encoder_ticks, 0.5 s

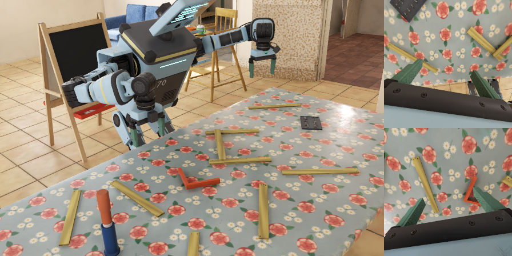R joints 121 67 -78 94 -89 102 -152, 511 -437 193, 0 0 -100, 2 100 0, 110. L joints 140 57 -92 106 -75 101 31, 482 300 252, 0 0 -100, -35 -94 0, 110. Torso joints 357. Base. Camera 1518 -1180 810, -65 63 -43, 70 71 -4
3425,2808,1158,3114,1036,3211,320,110,3643,2692,999,3257,1190,3193,2396,110,357,0,0,2048

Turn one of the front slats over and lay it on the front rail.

3425,2807,1158,3115,1035,3212,322,110,3643,2694,999,3257,1190,3193,2395,110,357,10,-74,2047
